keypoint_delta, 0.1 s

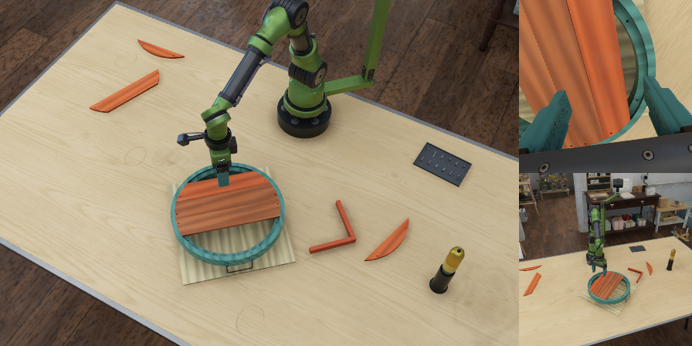R -112 1315 913, -1 100 0, -21 -1 98, 80. Camera 1468, 0 83 56, 100 1 0

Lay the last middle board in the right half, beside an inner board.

R497493503488499500499499502
